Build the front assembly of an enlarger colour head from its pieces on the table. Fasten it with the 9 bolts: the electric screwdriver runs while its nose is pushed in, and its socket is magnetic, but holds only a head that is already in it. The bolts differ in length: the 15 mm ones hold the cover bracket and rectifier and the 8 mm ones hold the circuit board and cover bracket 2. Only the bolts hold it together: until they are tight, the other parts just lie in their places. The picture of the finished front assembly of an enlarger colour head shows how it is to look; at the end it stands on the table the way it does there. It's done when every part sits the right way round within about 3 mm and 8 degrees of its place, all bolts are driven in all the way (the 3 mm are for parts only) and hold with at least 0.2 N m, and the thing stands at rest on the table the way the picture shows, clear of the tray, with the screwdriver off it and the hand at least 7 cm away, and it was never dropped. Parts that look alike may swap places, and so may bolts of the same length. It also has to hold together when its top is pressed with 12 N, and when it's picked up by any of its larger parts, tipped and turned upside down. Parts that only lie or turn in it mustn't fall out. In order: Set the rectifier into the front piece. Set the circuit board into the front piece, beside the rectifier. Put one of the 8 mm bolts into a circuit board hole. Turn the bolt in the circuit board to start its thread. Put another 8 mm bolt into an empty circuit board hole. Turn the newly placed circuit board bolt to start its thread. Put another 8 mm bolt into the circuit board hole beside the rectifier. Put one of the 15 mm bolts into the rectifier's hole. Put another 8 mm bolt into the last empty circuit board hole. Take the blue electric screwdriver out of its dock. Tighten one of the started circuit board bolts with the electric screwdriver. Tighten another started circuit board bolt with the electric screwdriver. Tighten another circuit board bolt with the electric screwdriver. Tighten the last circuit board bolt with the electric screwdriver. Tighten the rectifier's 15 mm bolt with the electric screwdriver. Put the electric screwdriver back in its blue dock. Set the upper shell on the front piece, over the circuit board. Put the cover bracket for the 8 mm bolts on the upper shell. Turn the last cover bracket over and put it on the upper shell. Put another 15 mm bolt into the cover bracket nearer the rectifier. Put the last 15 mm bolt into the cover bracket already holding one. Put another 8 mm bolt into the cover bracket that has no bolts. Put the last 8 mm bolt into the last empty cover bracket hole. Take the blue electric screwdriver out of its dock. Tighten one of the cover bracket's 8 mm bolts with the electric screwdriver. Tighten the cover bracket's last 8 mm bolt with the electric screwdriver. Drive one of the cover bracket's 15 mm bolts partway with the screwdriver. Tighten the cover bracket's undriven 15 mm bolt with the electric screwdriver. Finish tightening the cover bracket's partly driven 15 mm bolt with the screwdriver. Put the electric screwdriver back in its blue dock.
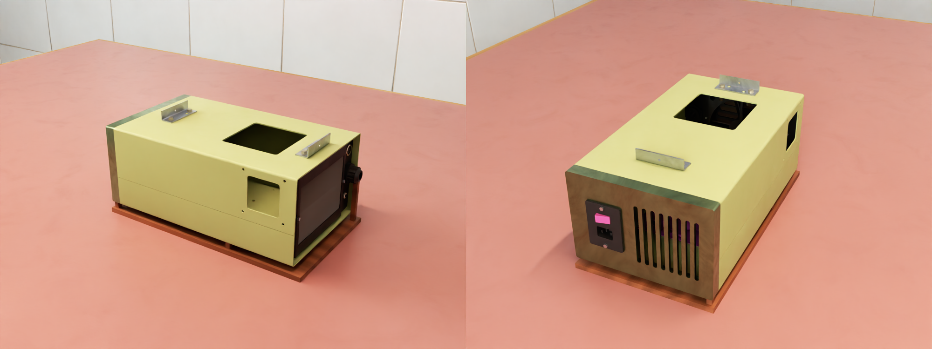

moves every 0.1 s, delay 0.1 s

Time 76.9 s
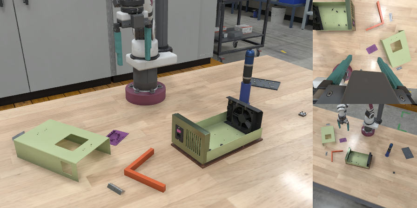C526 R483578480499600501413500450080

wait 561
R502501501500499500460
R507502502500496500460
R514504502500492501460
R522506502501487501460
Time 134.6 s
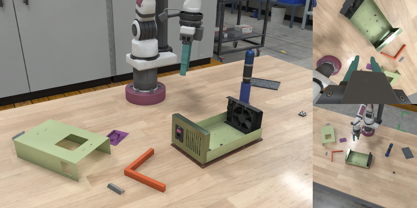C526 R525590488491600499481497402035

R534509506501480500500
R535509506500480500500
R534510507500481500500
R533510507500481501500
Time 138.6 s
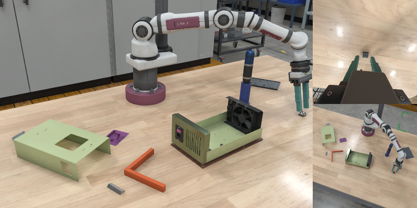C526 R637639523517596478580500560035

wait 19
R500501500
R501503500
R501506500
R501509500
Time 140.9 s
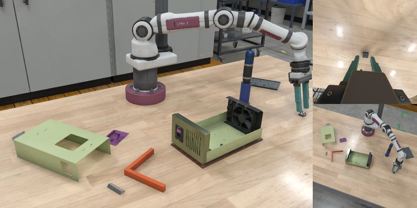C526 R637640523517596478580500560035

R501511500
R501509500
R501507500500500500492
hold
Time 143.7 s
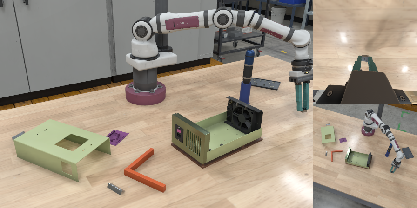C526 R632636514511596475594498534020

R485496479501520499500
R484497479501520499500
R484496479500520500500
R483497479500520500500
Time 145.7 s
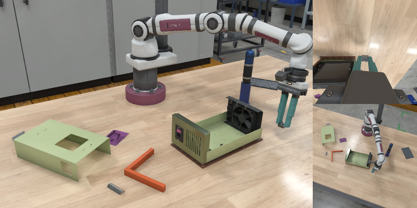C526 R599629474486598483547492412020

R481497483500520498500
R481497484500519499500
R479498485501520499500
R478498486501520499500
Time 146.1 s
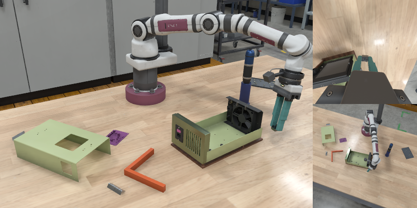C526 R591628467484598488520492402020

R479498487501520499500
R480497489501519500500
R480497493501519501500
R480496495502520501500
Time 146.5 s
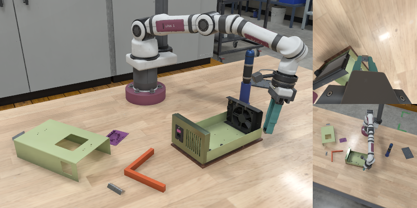C526 R582627462482598494492493401020

R481496499502520501500
R482497500503520501500
R481498502503519502500
R480499503503519502500
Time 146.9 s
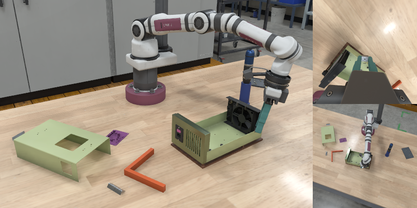C526 R575625462481598503465496407020

R480499504503519502500
R480500504504520502500
R481500504504520502500
R481501504503520502500
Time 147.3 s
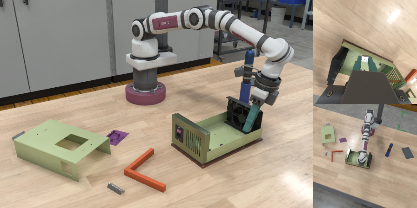C526 R567625463480597513440499420020

R482504503503519502500
R483507502503518502500
R486515502503515502500
R489521501502512501500
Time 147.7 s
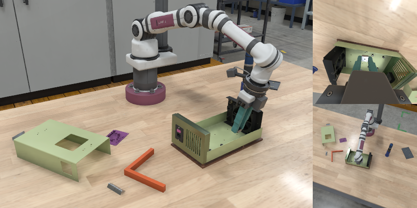C526 R560628464482596522422500438020

R494522500
R498517499500502500500
R500510500
hold
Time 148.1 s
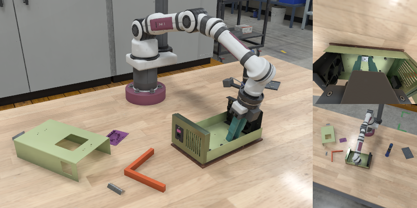C526 R558636464483596524418500442020

hold
hold
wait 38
R500503500
R500506500
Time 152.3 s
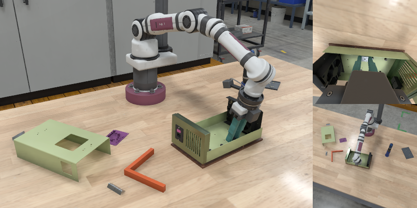C526 R558636464483596524418500442020

R500508500
R499509501
R499508501
R500506500
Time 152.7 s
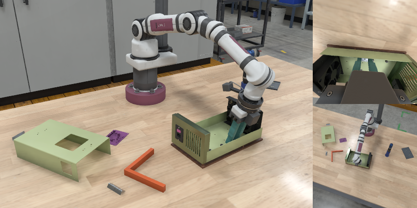C526 R558639465483596524418500442020

R500504500
R500502500
R500502500
hold
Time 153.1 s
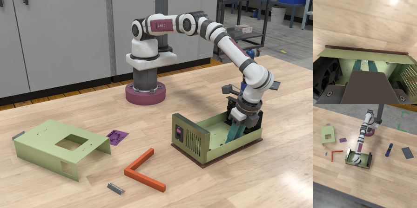C526 R558640465483596524418500442020

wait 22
R500502500500500500515
R500502500500500500506
hold
hold
hold
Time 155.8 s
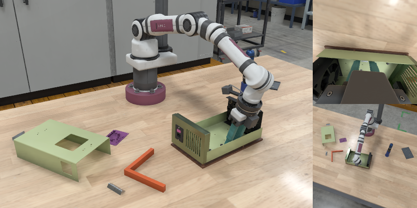C526 R558641465483596524418500442026

hold
hold
hold
R500500500
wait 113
R500495500
R500487500
R498477500500501500500
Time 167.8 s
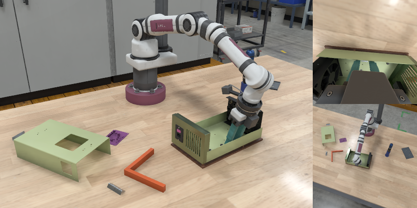C526 R558639465483596524418500442026

R495468500500502500540
R487463499499504500540
R478461499498506500540
R469461500497508500540
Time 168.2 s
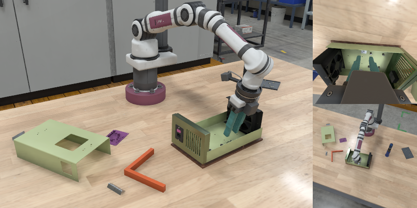C526 R554626464485596523416500445037

R464461502496510500527
R459468503495511500500
R454477504495512499500
R449487504495513499500
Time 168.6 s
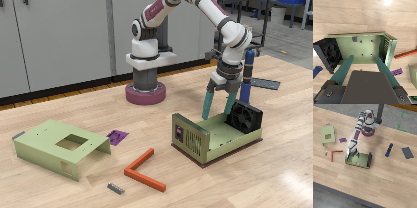C526 R539612465489598518409498458071

R446495502495514499500
R445498500495514499500
R445498499496514498500
R445499501496514499500
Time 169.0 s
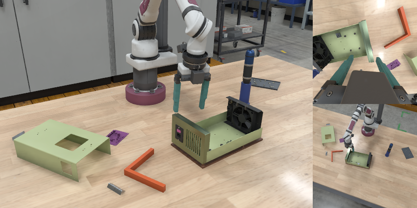C526 R518610465496599512403499476071

R445502504495515500500
R449509510494517501500
R452516515494518501500
R454522518496518501500
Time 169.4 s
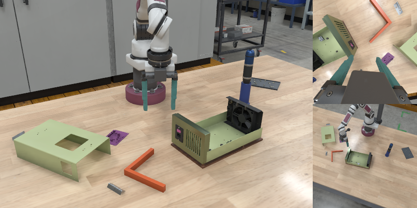C526 R496612468499600505400500499071

R454526520498518501500
R455527520499519501500
R455526519500519501500
R458523518500518501500
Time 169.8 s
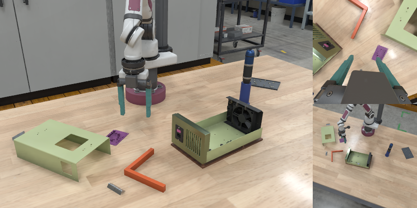C526 R478622476501600501403500524071

R464523516500516501500
R476526512501511501500
R487529507501506501500
R494526503
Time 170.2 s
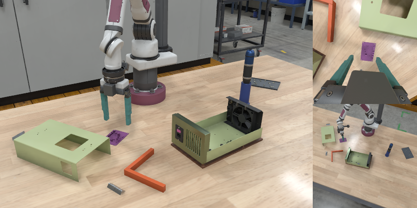C526 R466632481501600502409500542071

R497520501
R499511500
R500504500
hold
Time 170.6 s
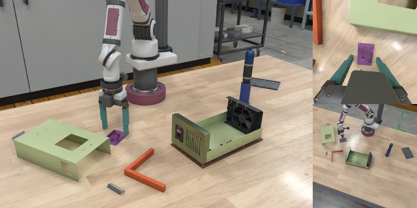C526 R465639482500600502410499543071

hold
hold
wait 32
R500502500
R499505500
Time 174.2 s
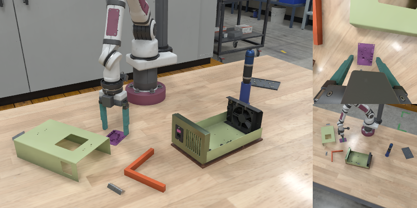C526 R465639482500600502410499543071

R499509500
R499512500499500500500
R499511500
R499509500499500500492
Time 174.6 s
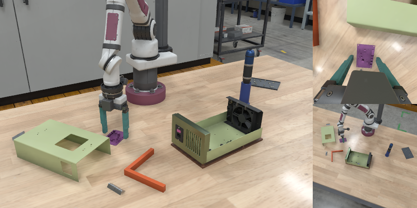C526 R464643482500600501410500543071

R500506500
R500503500
R500501500500500500492
hold
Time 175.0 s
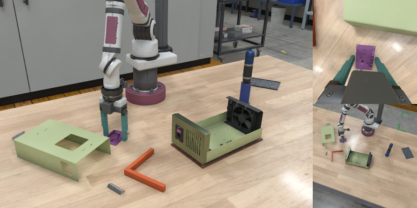C526 R464645482500600501410500543056

R500500500500500500492
hold
R500500500500500500492
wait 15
R500498500
R500493500
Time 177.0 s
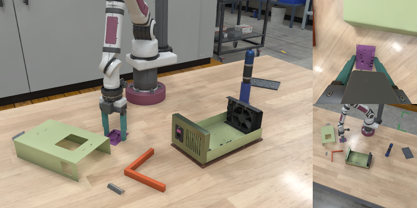C526 R464645482500600501410500543056

R502486499500501500500
R506479498500505500500
R510477496500510499500
R514481494501515498500
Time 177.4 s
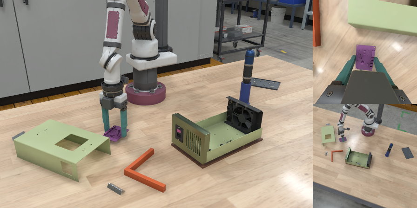C526 R465638481500600501412499547056

R517486492501518498500
R519488491500519498500
R519488492500519498500
R518487493500519498500
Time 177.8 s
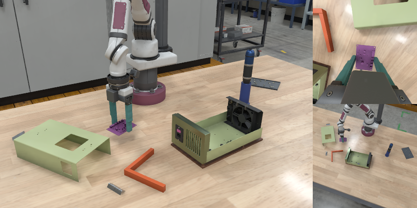C526 R472632478502600501427501568056

R517486492499519498500
R517486492499519497500
R518486493500519497500
R519486493500519498500
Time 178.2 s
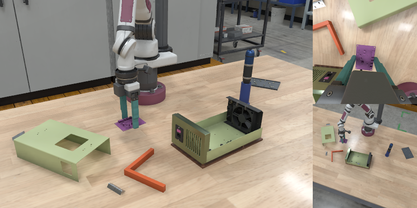C526 R479627476505600500448503585056

R519485492500518499500
R519484492501518499500
R518484493501519498500
R517484494500519498500
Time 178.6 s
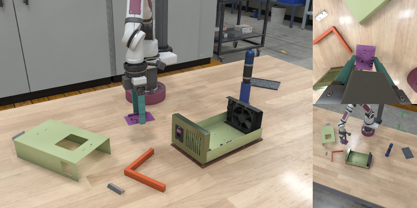C526 R487620473505600499472502596056

R518483496500519499500
R519483497500519499500
R520485499500519498500
R523487501500519498500
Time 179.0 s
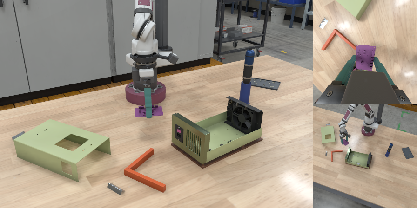C526 R495613471506600498499502600056

R527490502501519498500
R531494502501518498500
R534496502501518499500
R537497503502519500500
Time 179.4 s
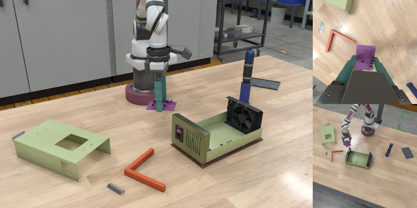C526 R506610472507600497526501597056

R539498503502519500500
R541499503501518501500
R541501502501518501500
R538505500501519501500
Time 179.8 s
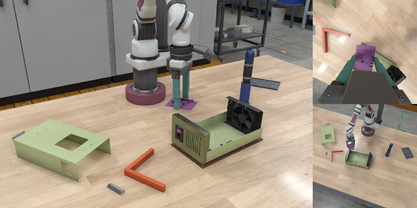C526 R523609474503600497550501586056

R534511497501519500500
R528519494501519500500
R521525491501518499500
R514530489501515500500
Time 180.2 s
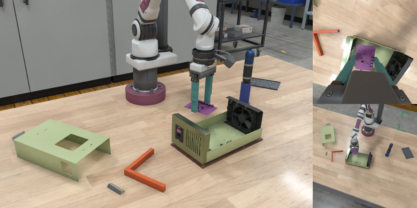C526 R536614472501600499572500570056

R509531490500511500500
R506531493499508500500
R503528496
R501523498500502500500
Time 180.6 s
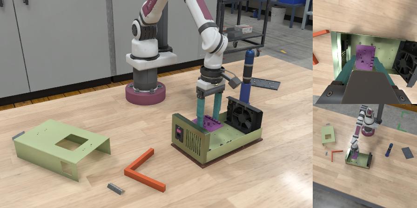C526 R540627469500600500581500558056

R500516499
R500508499
hold
hold
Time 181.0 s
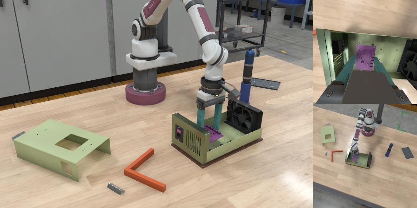C526 R540632469500600500582500557056

hold
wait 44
R500503500499500500500
R500506500
R500511501499500501500
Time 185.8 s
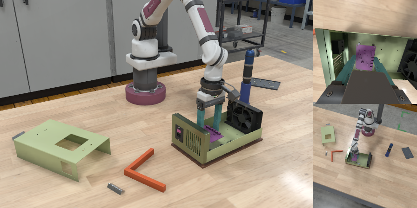C526 R540633469500600499582501557056

R500514501498500502500
R500513501
R500510500499499501500
R500506500
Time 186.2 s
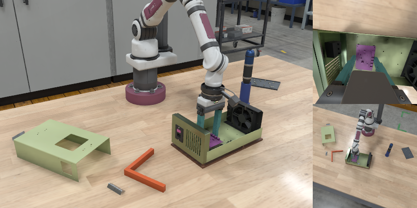C526 R540638469498600497582503558056

hold
hold
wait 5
R500501500
R500502500
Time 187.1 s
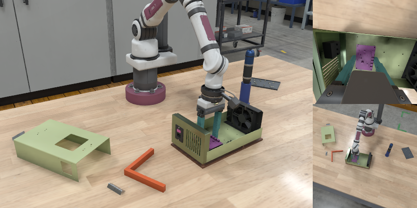C526 R540639469498600497581503558056

R500503500
hold
hold
hold
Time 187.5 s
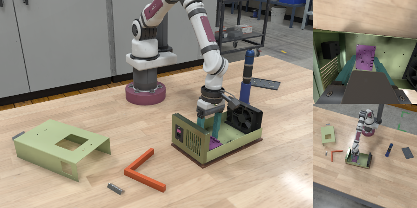C526 R540640469498600497581504558056

hold
hold
hold
hold
R500501500500500500514
R500501500500500500510
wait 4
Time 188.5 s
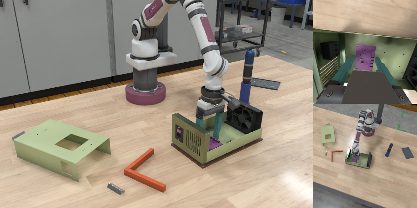C526 R540640469498600497581504558066

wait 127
R500497500
R500491500
R500482500500499501500
R500473502501496503500
R501469504502493505492
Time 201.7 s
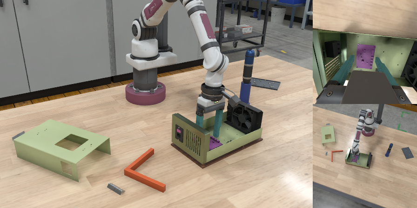C526 R540635469497600497581504559066

R502473507504489507500
R503480510505485509500
R504485511505483511492
R504488511505483511500
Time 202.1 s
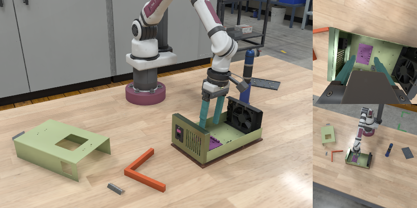C526 R540625472487599500569509572051

R504488510505484511492
R504487510505484510500
R504487510505484510492
R504487510505484511500
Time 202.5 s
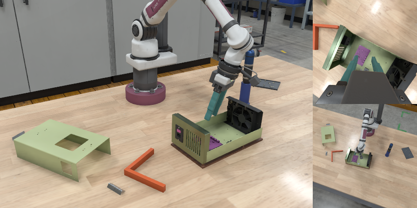C526 R542619476472596502548512587035

R504487510505484511492
R504487510505484511500
R505487510505484511492
R505488509505484511500
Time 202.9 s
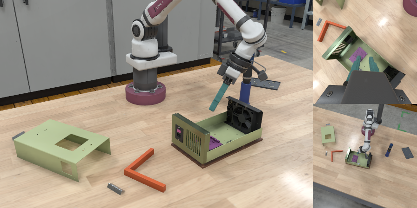C526 R543614480458591500525512596019

R505488508505484511496
R504488509505484511500
R505488509504484511500
R506488509504484511500
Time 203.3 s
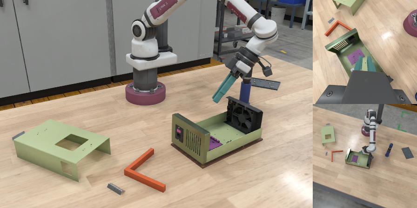C526 R545608484445583494500507600014

R507488508505484512500
R507488508505485512500
R506488509505485512500
R507487508504484511500
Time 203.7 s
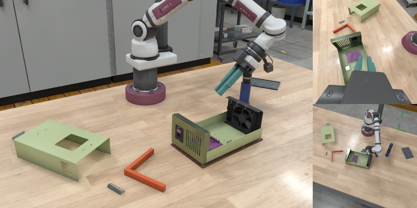C526 R548603487434574485477499597014

R507487507505484511500
R508486507505485511500
R508485507505485512500
R508484507505485512500
